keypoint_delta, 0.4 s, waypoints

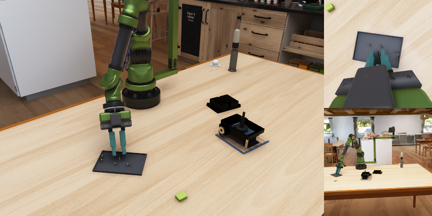R -134 526 684, 12 82 -56, -98 0 -21, 19. Camera 553, 0 48 88, 100 0 0

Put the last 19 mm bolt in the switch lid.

R501504498494501501506501504
